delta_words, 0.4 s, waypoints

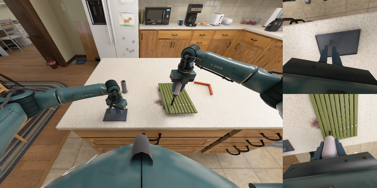R 208 367 406, 0 100 2, 100 0 4, 33. L -141 508 346, 0 100 0, -94 0 35, 14. Base. Head 0 45. Camera 548, 0 71 71, 100 0 0

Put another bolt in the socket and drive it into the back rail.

R down 5 tipaway 0 close 33 L down 1 B500500500 E499500
